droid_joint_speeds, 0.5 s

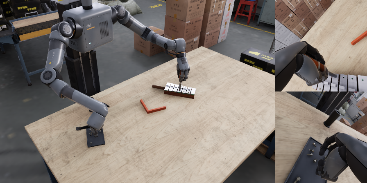R joints 27 49 -32 73 87 -103 -125, 454 -357 21, -3 1 -100, -76 65 3, 3, tips 17 33 107, 25 60 109, 6 44 75, -13 40 67. L joints 18 46 -19 102 53 -65 -3, 602 269 151, -2 0 -100, -87 50 1, 20, tips 17 -28 123, 25 -63 123, 6 -67 123, -14 -43 56. Torso joints 702. Base. Camera 1245 -891 991, -53 60 -59, 75 66 -1

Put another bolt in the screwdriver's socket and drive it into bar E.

[0.00, 0.00, 0.00, 0.00, 0.00, 0.00, 0.00, 0.97, 0.000, 0.000, 0.000, 0.000, 0.000, 0.000, 0.000, 0.000, 0.000, 0.000, 0.000, 0.000, 0.00, 0.00, 0.00, 0.00, 0.00, 0.00, 0.00, 0.95, 0.000, 0.000, 0.000, 0.000, 0.000, 0.000, 0.000, 0.000, 0.000, 0.000, 0.000, 0.000, 0.000, 0.000, 0.000, 0.000]
